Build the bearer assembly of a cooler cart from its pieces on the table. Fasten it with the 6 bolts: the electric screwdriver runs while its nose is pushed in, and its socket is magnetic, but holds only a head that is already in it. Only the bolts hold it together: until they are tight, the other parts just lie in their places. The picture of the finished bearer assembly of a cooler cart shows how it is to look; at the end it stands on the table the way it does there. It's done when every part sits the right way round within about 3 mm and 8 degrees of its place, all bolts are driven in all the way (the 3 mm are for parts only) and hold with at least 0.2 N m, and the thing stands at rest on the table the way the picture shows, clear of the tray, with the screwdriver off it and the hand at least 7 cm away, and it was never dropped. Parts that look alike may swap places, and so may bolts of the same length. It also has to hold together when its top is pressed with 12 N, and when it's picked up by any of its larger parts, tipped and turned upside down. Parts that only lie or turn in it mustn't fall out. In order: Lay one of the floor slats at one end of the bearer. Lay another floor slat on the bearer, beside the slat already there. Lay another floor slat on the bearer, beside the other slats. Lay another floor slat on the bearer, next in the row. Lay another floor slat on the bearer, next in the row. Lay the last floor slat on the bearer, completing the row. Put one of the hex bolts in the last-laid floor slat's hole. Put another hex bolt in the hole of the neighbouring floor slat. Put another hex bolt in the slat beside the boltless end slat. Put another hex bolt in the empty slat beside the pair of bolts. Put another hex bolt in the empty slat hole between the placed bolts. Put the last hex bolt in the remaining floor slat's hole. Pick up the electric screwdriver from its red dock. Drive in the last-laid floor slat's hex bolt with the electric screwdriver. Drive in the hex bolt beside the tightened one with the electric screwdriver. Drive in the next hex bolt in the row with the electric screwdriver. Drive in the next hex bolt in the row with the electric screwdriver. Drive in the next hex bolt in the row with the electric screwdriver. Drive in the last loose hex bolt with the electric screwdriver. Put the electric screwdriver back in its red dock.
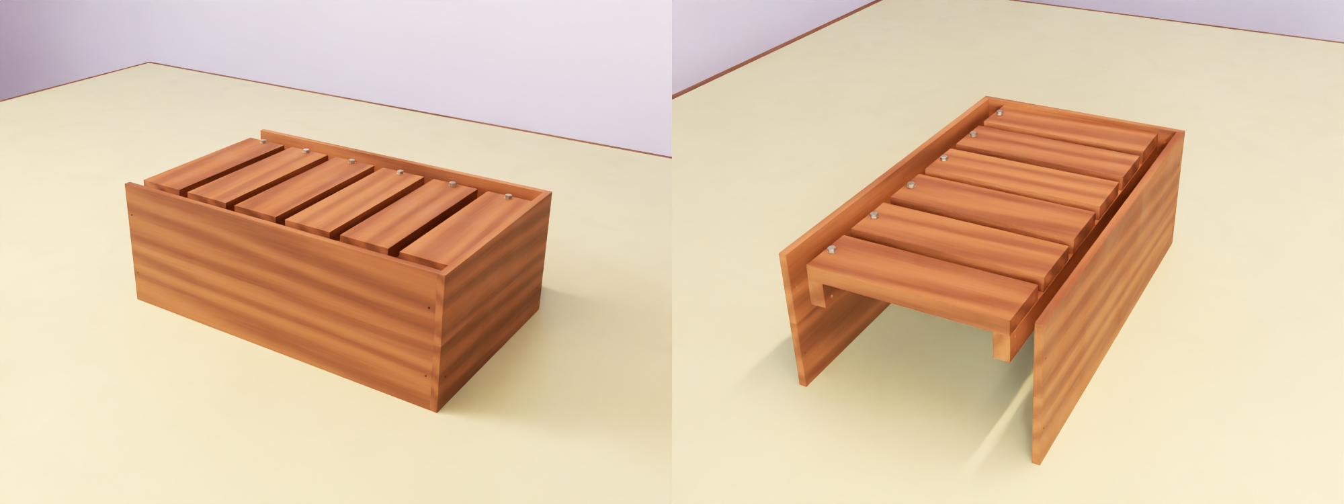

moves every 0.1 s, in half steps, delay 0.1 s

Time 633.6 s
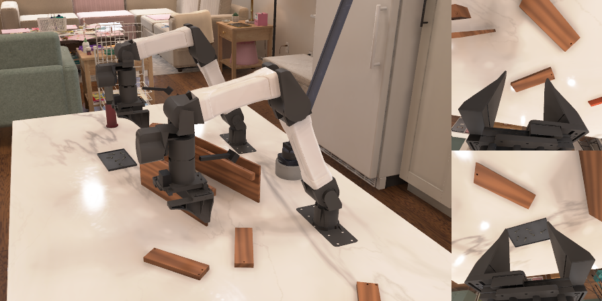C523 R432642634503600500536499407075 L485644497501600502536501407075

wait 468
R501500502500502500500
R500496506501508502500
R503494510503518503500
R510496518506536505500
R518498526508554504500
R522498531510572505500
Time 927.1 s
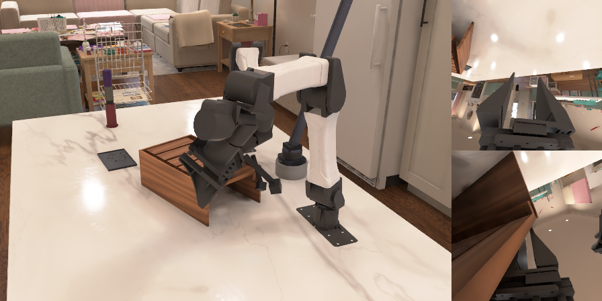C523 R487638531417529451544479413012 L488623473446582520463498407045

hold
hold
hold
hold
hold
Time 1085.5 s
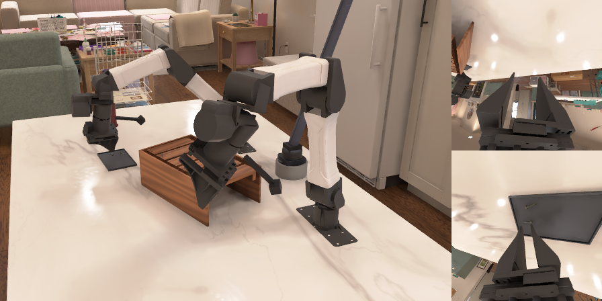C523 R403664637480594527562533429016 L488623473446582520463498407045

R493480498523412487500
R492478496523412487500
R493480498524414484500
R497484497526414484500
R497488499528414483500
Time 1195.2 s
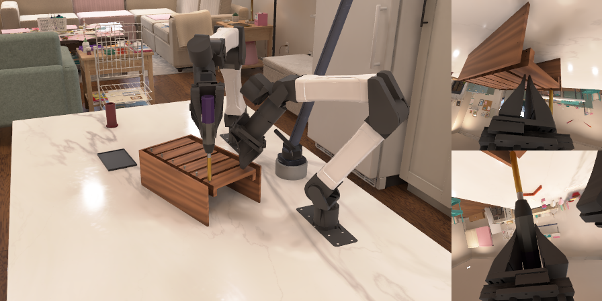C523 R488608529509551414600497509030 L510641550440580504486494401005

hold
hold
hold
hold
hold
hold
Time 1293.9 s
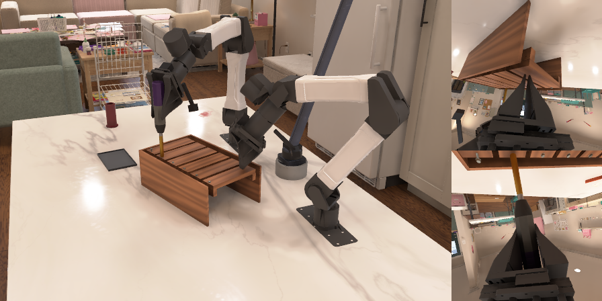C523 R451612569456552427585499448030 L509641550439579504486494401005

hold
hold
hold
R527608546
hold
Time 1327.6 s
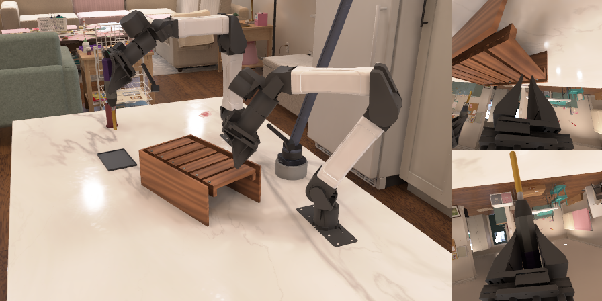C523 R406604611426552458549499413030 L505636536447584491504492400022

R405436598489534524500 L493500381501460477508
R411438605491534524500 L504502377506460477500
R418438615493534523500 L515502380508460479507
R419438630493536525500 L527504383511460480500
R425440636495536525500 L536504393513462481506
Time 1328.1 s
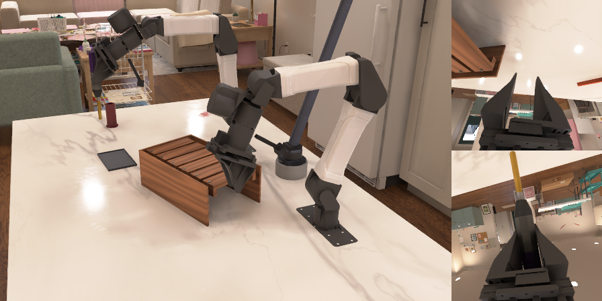C523 R390604638417551479524500403030 L506637506468592479538492408037

R432442634497536524500 L541504402514466483500
R440440630497534524500 L542502414515470487506
R450438629497532524500 L544500426514472491500
R455438631499532525500 L539500442513476494500
R461440631501532525500 L527498465509486495500
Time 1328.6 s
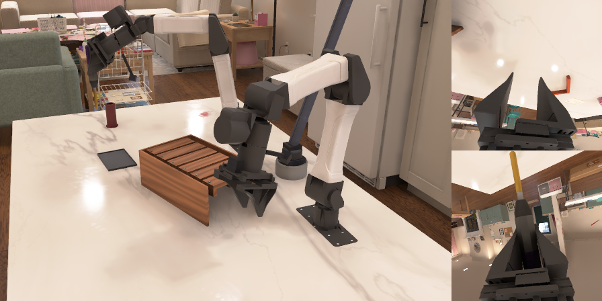C523 R381604670414551502497500400030 L516638486483597482561496421049

R469440631501530525500 L515498481506494498500
R476440633501530525500
R482440631503530524500 L501498497502500499500
R486440630506530525500
R491450614505526524500
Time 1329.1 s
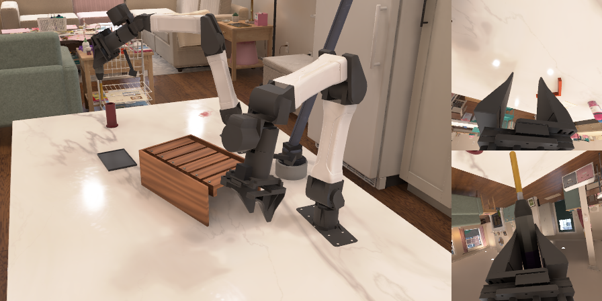C523 R380606700417551523474501403030 L518638483484597483564497423049

R493468592505522522500
R492466563506514521500
R493454538508508525500
R493446519508504525500
hold
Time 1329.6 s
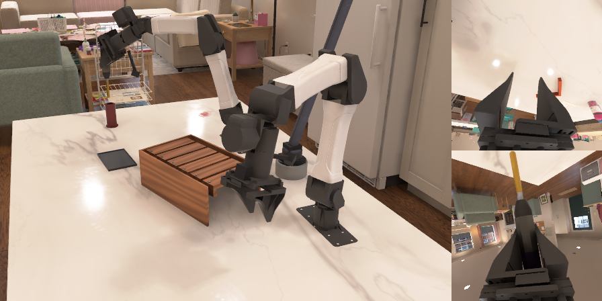C523 R382610712419550531465500406030 L518638483484597483564497423049

hold
hold
hold
R490418507
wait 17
R487424506
R486430502508500527500
R486444502510498526500
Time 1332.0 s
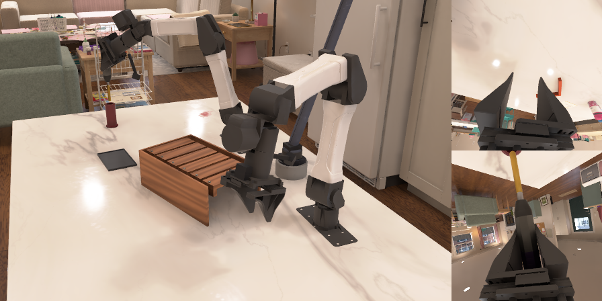C523 R382612711420551530465501406030 L518638483484597483564497423049

R488458502
R487470506
R486478510
R481494508
R478512509506500521500
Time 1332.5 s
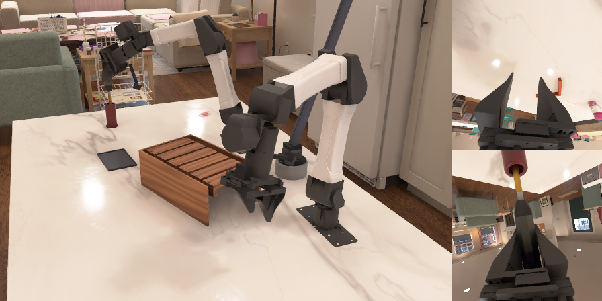C523 R383625712419551530465501406030 L518638483484597483564497423049

R478508511
R472494511
R472486511
R476484510
R485500505503500510500
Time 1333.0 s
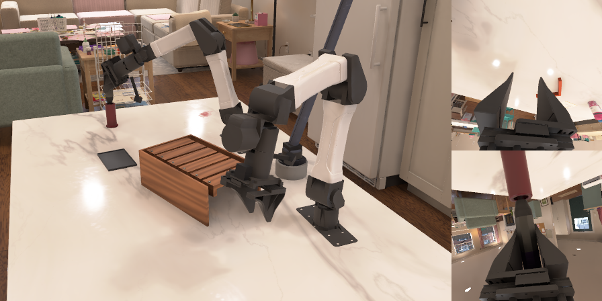C523 R383635712419550531465501406030 L518638483484597483564497423049

R495520504500500500500
R497518505500500500500
hold
R499512503
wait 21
R499510503500500500515
R497496503501500504500
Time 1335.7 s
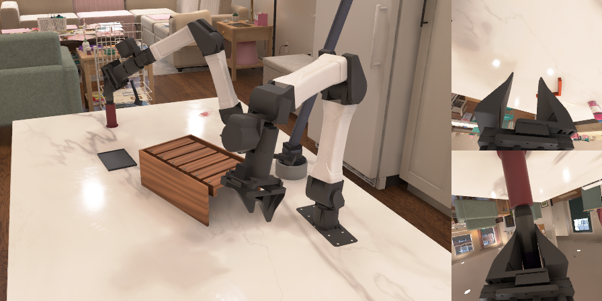C523 R383637712419551530465500406030 L518638483484597483564497423049

R495484504504500505530
R495482504
R497484505
hold
R499484504502500506500
R511482496
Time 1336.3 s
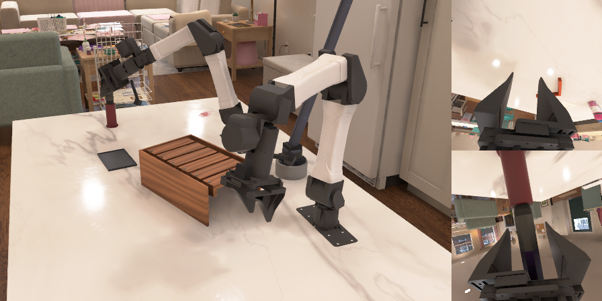C523 R382636712419550530465500406068 L518638483484597483564497423049

R527484485
R547488481501500502500
R557490476
R568492471500500500500
R576494468499500498500
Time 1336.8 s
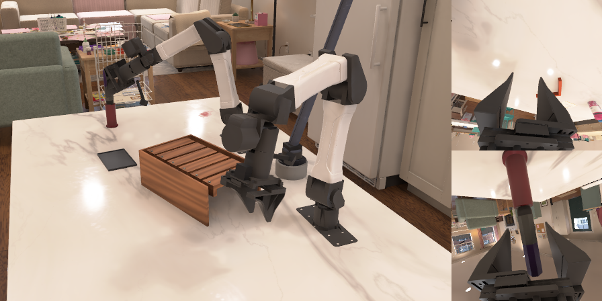C523 R391636708419550530465500406068 L518638483484597483564497423049

R565490472499500498500
R552490478
R533496486
hold
R511504495499502496500
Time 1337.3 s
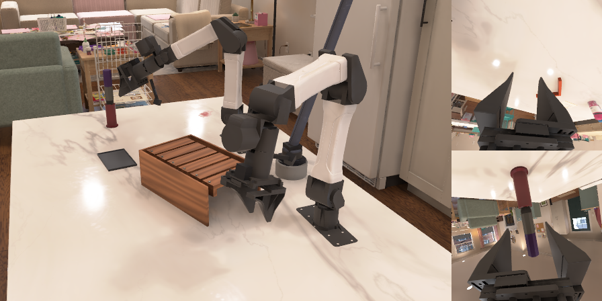C523 R402634704419550530466500406068 L518638483484597483564497423049

hold
hold
hold
hold
hold
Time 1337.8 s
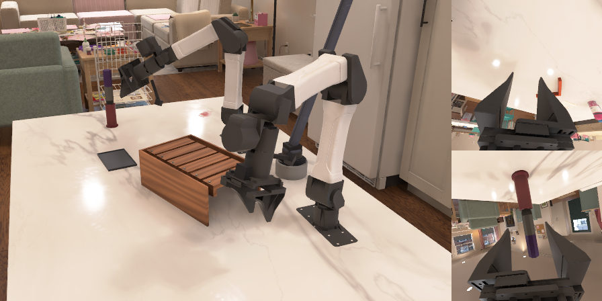C523 R403635704420551530465501406068 L518638483484597483564497423049

hold
hold
hold
hold
hold
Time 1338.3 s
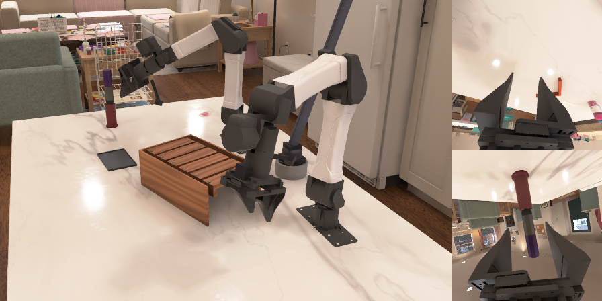C523 R403635704420551530465501406068 L518638483484597483564497423049

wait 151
L501500502
done
